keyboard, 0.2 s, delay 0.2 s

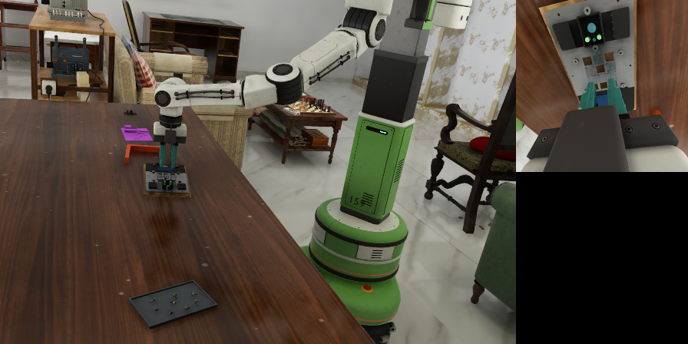R -206 570 1459, 0 100 0, -98 0 -20, 21. Base. Camera 629, 5 36 93, 99 -13 0

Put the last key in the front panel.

B 0 -6 0.0
